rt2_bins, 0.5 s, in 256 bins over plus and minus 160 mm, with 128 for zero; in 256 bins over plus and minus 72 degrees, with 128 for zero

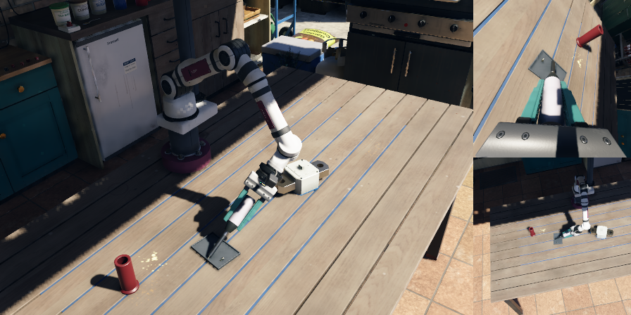R 379 -220 67, -27 -68 -68, -82 -21 53, 32. Camera 943 -900 860, -52 65 -56, 80 60 -4

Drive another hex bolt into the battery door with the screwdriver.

0 130 135 130 128 128 128 255
